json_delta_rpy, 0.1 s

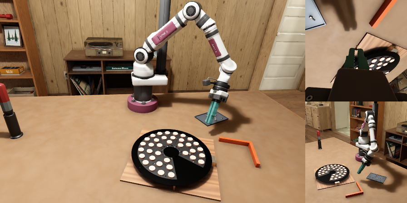R 289 260 71, 33 -33 -89, 94 10 31, 6. Camera 951 -117 520, -88 16 -46, 16 99 4

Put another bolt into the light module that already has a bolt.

{"arm": {"position": {"x": 16.5, "y": -9.4, "z": 0.4}, "rotation": {"roll": -4.0, "pitch": 0.1, "yaw": 4.2}, "grip": 0.00}}
